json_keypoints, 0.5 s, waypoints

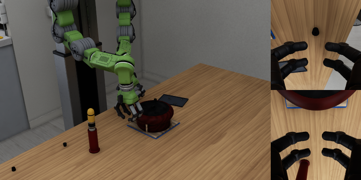R 522 -229 103, 0 4 -100, 100 2 0, 21, tips 19 -19 130, 18 19 131, -18 19 131, -18 -19 131. L 323 10 49, 0 31 -95, -100 1 0, 30, tips 18 23 130, 18 -23 131, -18 -23 131, -18 23 131. Base. Camera 1486 -1151 883, -64 64 -43, 72 69 -4
{"right": {"points": [521.6, -234.3, 222.7, 501.1, -229.3, 102.8, 542.4, -228.5, 102.9], "thumb": [18.9, -18.5, 130.4], "index": [18.4, 18.8, 130.6], "middle": [-18.4, 18.8, 130.8], "ring": [-18.4, -18.7, 130.6]}, "left": {"points": [322.8, -27.0, 163.1, 298.4, 10.1, 48.9, 348.0, 9.8, 49.0], "thumb": [18.5, 23.1, 130.1], "index": [18.4, -22.6, 130.6], "middle": [-18.4, -22.9, 130.5], "ring": [-18.4, 22.9, 130.7]}, "base": [0.0, 0.0, 0.000]}

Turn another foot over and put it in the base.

{"right": {"points": [521.5, -234.2, 222.6, 501.1, -229.3, 102.7, 542.5, -228.6, 102.8], "thumb": [18.9, -18.7, 130.4], "index": [18.4, 18.2, 130.5], "middle": [-18.4, 18.9, 130.8], "ring": [-18.4, -18.8, 130.5]}, "left": {"points": [323.1, -29.1, 120.5, 304.7, 8.0, 6.3, 342.2, 7.8, 6.4], "thumb": [18.5, 18.0, 129.3], "index": [18.4, -17.2, 129.3], "middle": [-18.4, -17.5, 129.3], "ring": [-18.4, 17.5, 129.4]}, "base": [0.0, -0.1, 0.000]}
